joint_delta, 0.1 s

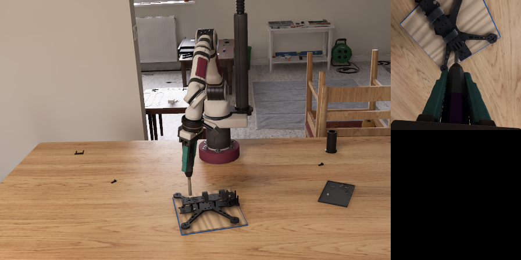R joints 5 33 89 -32 75 95, 420 -79 169, -8 -16 -98, 90 -44 0, 28. Camera 1703 94 830, -92 -10 -38, -9 99 -6

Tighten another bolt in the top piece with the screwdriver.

R498501501500498503472
